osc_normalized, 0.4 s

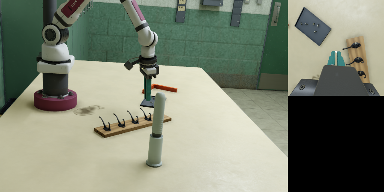R 370 -59 833, 9 20 -98, 31 -94 -16, 6. Camera 238 -1351 1252, 9 95 -31, 99 -7 8

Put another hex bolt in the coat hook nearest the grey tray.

[0.054, -0.235, -0.054, 0.025, -0.359, 0.271, 1.00]
